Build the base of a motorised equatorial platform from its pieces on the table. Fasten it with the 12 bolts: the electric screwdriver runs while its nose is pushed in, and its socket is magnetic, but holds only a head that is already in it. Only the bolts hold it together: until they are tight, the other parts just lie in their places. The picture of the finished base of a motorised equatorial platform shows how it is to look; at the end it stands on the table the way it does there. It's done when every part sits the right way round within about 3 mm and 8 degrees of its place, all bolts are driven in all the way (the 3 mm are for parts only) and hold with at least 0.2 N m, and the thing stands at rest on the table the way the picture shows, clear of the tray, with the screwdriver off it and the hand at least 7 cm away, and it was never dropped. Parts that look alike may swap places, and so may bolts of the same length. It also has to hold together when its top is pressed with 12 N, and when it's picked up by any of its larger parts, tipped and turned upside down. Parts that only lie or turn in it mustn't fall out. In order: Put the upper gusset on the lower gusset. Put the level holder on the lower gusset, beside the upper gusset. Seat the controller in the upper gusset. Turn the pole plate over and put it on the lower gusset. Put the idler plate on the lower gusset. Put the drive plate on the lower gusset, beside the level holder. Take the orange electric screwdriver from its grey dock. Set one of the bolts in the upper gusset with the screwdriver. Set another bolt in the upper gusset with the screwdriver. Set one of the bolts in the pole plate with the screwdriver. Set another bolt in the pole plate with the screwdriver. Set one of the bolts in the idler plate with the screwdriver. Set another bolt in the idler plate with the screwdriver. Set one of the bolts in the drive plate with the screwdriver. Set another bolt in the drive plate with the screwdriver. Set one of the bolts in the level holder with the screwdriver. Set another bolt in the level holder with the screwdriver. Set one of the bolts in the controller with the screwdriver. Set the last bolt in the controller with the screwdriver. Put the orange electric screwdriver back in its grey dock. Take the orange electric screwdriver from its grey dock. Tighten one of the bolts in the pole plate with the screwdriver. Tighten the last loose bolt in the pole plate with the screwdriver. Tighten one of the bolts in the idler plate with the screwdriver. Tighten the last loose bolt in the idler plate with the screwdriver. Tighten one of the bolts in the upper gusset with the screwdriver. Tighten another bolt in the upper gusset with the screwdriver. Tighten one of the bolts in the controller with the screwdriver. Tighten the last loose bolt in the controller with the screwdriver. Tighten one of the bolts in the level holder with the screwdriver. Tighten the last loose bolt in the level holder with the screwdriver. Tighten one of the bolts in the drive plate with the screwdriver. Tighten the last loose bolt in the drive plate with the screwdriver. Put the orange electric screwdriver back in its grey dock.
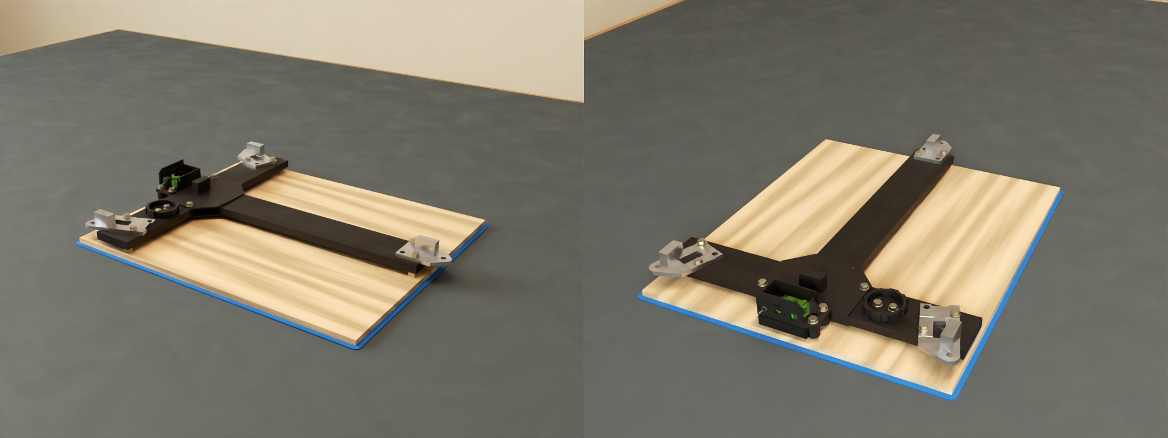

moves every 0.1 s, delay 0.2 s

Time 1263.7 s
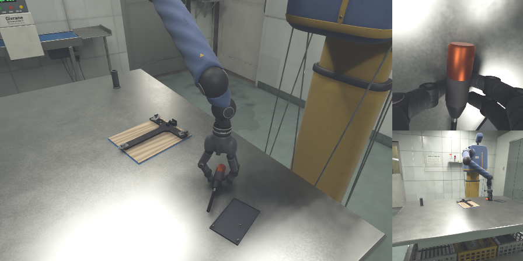C533 R519658420497599489597500474028t500474677i515524677m485525678e470512504

R501501500
hold
R501497500
hold
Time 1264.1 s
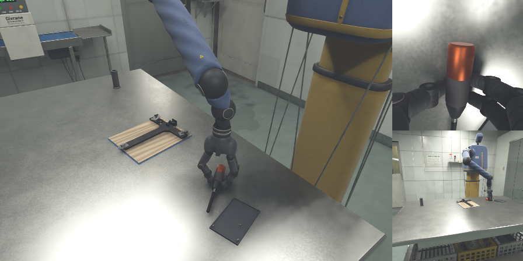C533 R519659420497599489597500474028t500474677i515524677m485525678e470513505

R501498499
hold
hold
hold
hold
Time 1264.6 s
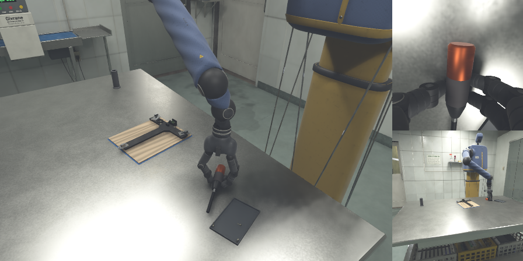C533 R519659420497599489597500474028t500474677i515524677m485525678e470513505

Rt500512496i500492498m500491497
Rt500501500i500499500m500499500
Rt500499500i500501500m500501500
Rt500498500i500502500m500502500
Rt500497500i500503500m500503500
Rt500495500i500505500m500505500
Rt500496499i500505500
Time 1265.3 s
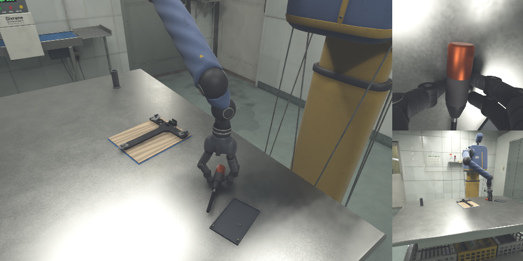C533 R519659420497599489597500474033t500471677i515527678m485527678e470513505

hold
Ri500501500
hold
hold
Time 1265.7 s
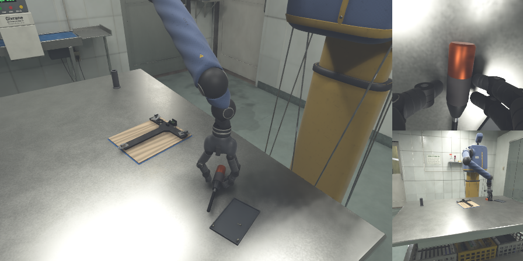C533 R519658420497599489597500474042t500467677i515532678m485531678e470513505

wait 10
R501499499502501500500
R501500499505501499500
R501499499507501498500
R501499499508501498500
R500499499507501499500
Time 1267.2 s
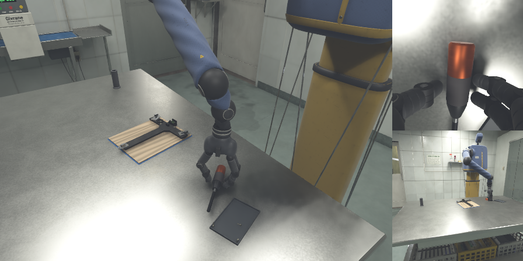C533 R519659420498600492596500473043t500466676i515532678m485532678e471513502

hold
R501498500
hold
hold
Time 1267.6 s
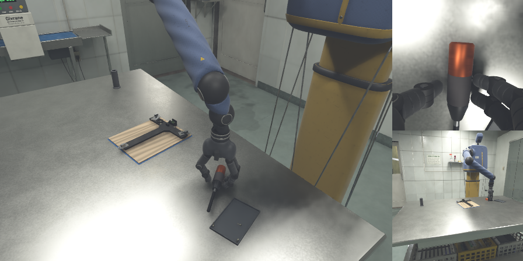C533 R519659420500600501596500472043t500466676i515532678m485532678e472512497

hold
hold
hold
hold
hold
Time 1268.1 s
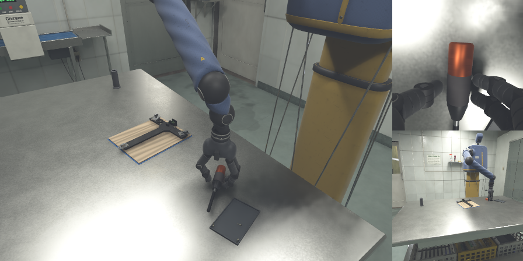C533 R519659420500600501596500472043t500466676i515532678m485532678e472512496

hold
hold
hold
R501499500
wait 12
R502499500
Rt500502500i500498500m500497500
R502500500t500504500i500495500m500495500
Rt500504500m500495500
Rt500504500i500495500m500495500
Rt500504500i500495500m500499500
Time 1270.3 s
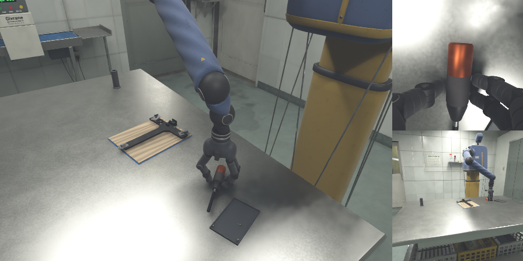C533 R519659420500600501596500472037t500469676i515529678m485528678e473513496

Rt500504500i500501500
Rt500501500i500498500m500497499
Rt500509497i500492497m500490497
Rt500516494i500485495m500484495
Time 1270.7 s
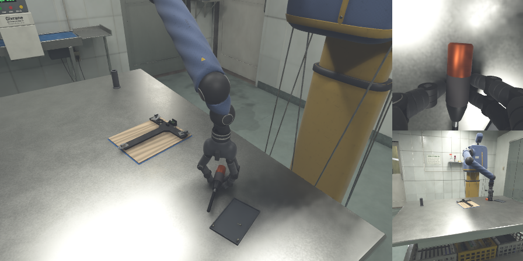C533 R519659420500600501596500472033t500472677i515528678m485527679e473513496

Rt500520492i500483494m500482494
R501498500
Rt500520493
hold
hold
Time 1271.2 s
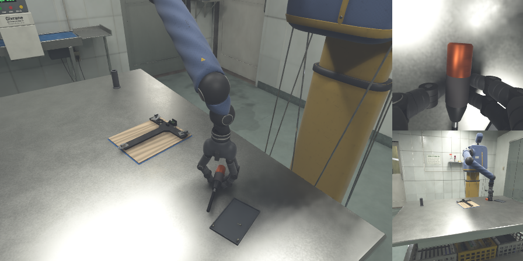C533 R519659420500600501596500472029t500473676i515525677m485525678e473513496

hold
hold
hold
hold
hold
hold
hold
hold
Rt500520492
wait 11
Rm500484495
hold
hold
hold
hold
hold
hold
hold
hold
Ri500485496
hold
hold
hold
hold
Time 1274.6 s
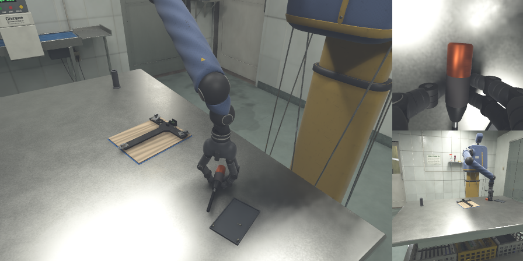C533 R519659420500600501596500472029t500474676i515525678m485525678e473513496

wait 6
R502496499
R504494498501501499500
R509491494502503498500i500484495
R513488489503504497500
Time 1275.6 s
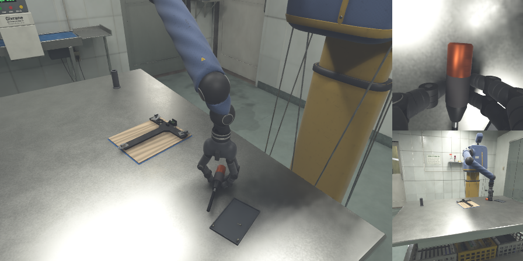C533 R520658419501600501596500471029t500474676i515525678m485525678e473512496

R519485483505507495500
R524484479506509494500
R529484474507510493500e516503469
R531485471508511492500
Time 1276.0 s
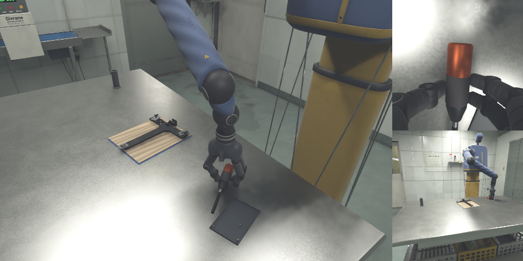C533 R526654414507600506593496463029t500474676i515525678m485525678e475513491

R532484468509512492500
R533483469510512493500e524505463
R531483470510511493500e524493458
R530484471509510493500e524483456
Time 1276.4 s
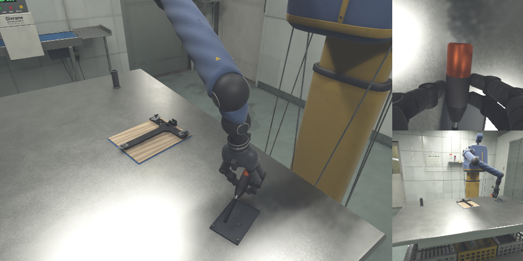C533 R540648402520596516584491447029t500474676i515525678m485525678e482515478

R524487475508509495500e522483462
R519490480506507496500
R512493487504505497500e513500484
R508495493502503498500
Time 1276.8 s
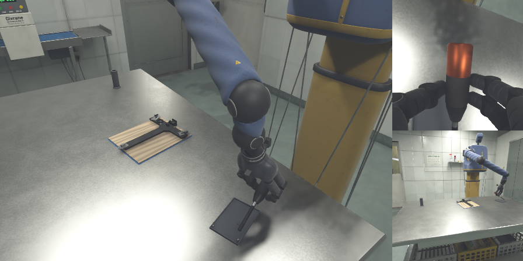C533 R552641389533591526574492433029t500474676i515525678m485525678e494510458

R504497496501501499500
hold
R501498500
hold
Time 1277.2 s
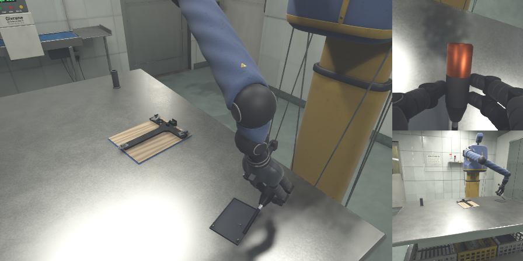C533 R554641387536589527572492431029t500474676i515525678m485525678e496510455

hold
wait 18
R499500500
R496503502500498500500
R494506504500497501500
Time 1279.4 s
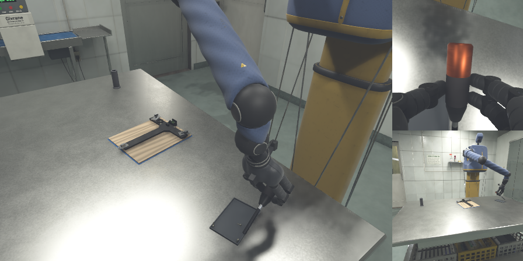C533 R554641387536590527572492431029t500474676i515525678m485525678e496510455

R494507503m500484496
R496506501
R499504500
R500502500m500484495
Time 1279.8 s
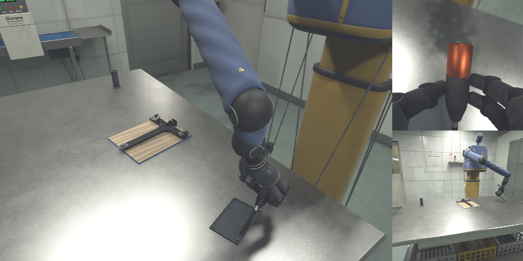C533 R552644388534590528574493433029t500474676i515525678m485525678e497511455

R500500499
hold
R501498499
hold
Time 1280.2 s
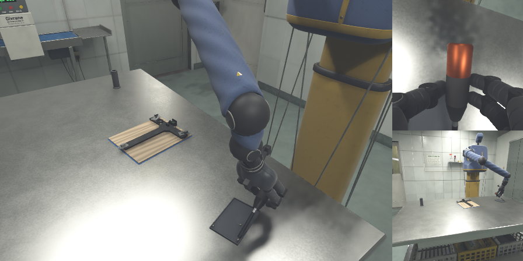C533 R551646388534590528574493433029t500474676i515525678m485525678e497512455

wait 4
R500498499
hold
R500498499
R501498498
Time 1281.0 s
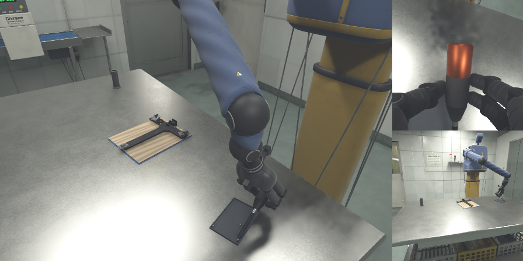C533 R550645388534590528574493433029t500474676i515525678m485525678e498512455

hold
R500498499
hold
R500498499
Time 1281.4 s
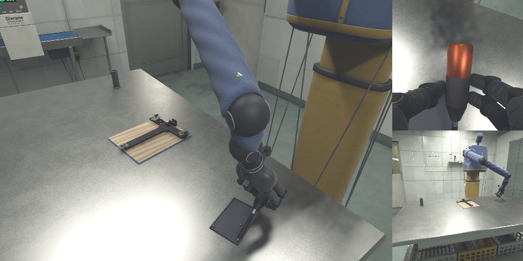C533 R550645387534590528574493433029t500474676i515525678m485525678e498512454

R500499498
R501498500
R502498501
hold
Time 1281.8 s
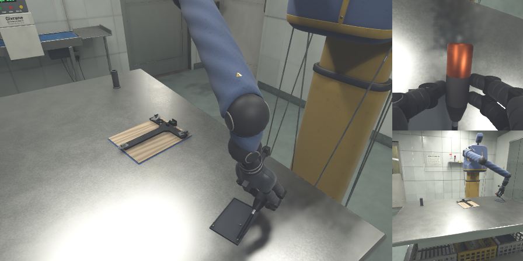C533 R550645387534590528574493433029t500474676i515525678m485525678e498512454

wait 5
R501498500500499500500
R497499502500496500500
R492500505500492500500
R486500509500487500500
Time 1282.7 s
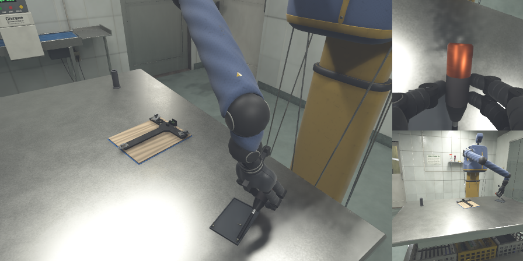C533 R550646387534590528574492434029t500474676i515525678m485525678e498512454

R481499511500483500500
R479499510500480500500
R479499508500479500500
R478498506500479501500
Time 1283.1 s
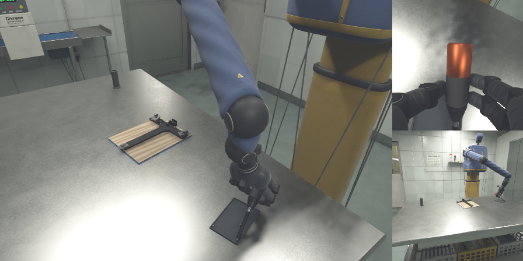C533 R543646392528590534587492452029t500474676i515525678m485525678e500507450

R478499506500480501500
R486499503500487501500
R495498501501495501500
hold
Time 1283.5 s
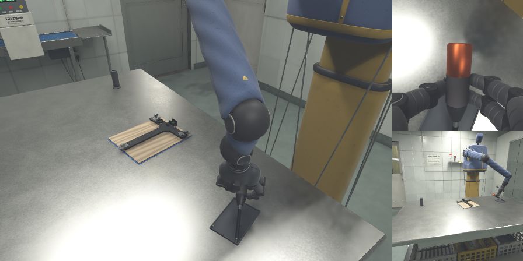C533 R533646395517590541597491479029t500474676i515525678m485525678e503502446

Rm500483494
R501499500
hold
hold
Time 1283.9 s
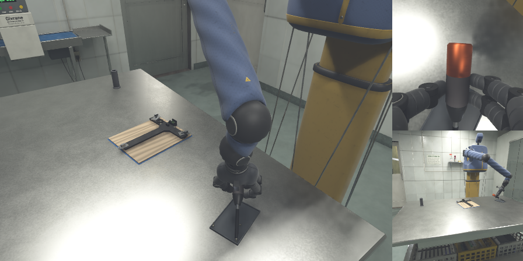C533 R533646395515590542598492481029t500474676i515525678m485525678e503502445

R499498500500498500500
R497498500500496500500
R496498500500496501500
R496498500500496501500
